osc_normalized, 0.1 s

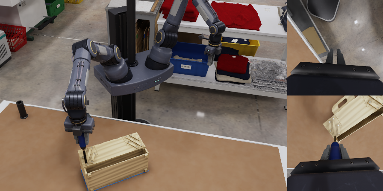R 523 -568 301, 0 0 -100, 62 79 0, 30. L 345 330 313, 0 -1 -100, -26 97 -1, 11. Base. Camera 1339 -799 1186, -66 43 -62, 54 84 2

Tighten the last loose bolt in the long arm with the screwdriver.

[0.001, -0.001, -0.004, 0.000, 0.000, 0.098, 0.99, 0.000, 0.000, 0.000, 0.000, 0.000, 0.000, 0.80, 0.000, 0.000, 0.000]
